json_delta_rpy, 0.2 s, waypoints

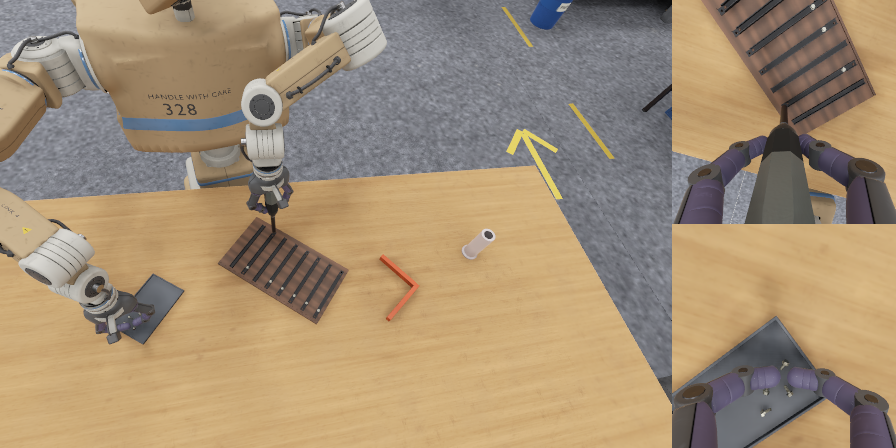R 491 -296 775, 12 0 -99, 8 -100 1, 5, tips 0 -11 130, 0 10 131. L 347 82 915, -2 1 -100, 17 -99 -2, 23, tips 0 19 145, 0 -20 146. Base. Camera 794 -9 1637, -42 27 -86, 35 93 12

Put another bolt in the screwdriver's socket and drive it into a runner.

{"right": {"position": {"x": 0.1, "y": 0.0, "z": 0.0}, "thumb": {"thumb_x": 0.0, "thumb_y": -0.1, "thumb_z": 0.1}, "index": {"index_x": 0.0, "index_y": 0.2, "index_z": 0.1}}, "left": {"position": {"x": -0.4, "y": 0.7, "z": -1.8}, "grip": 0.06, "thumb": {"thumb_x": 0.0, "thumb_y": -23.0, "thumb_z": -10.7}, "index": {"index_x": 0.0, "index_y": 34.0, "index_z": -18.0}}, "base": {"forward": 0.0, "left": -0.1, "turn_left": 0.0}}
